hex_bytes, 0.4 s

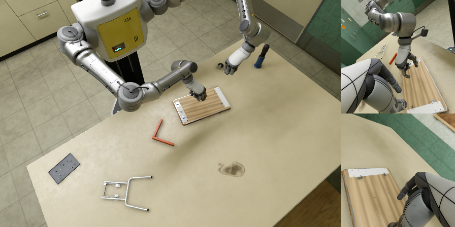R 109 1052 673, 0 100 0, 83 0 -56, 35, tips 13 15 134, 16 86 135, 7 47 80, -11 44 71. L 273 897 729, 0 100 0, 82 0 57, 7, tips 16 -34 135, 17 -67 135, 7 -47 80, -11 -43 71. Base. Camera 1894, -4 88 47, 100 5 0

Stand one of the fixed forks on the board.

80D800800800800800A7C80080080080080080080080080080080080080280B803800800800EFC8008008008008008008008008008008008005F3C5F7FB
